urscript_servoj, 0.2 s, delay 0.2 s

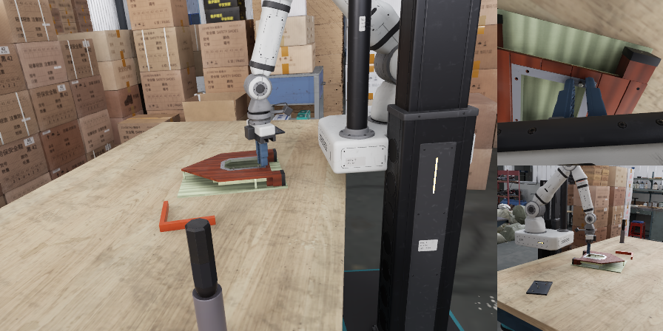R joints -95 34 128 -7 17 169, 34 402 58, 3 1 -100, -93 -38 -3, 14. Torso joints 503. Base. Camera -1004 390 427, 94 5 -34, 2 -100 -8
servoj([-1.6544, 0.5975, 2.2391, -0.1136, 0.3007, 2.9423])
rq_move(223)
set_torso([0.503])
set_base([0.000, 0.000, 0.0000])

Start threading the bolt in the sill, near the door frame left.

servoj([-1.6518, 0.5938, 2.2401, -0.0961, 0.3019, 2.9561])
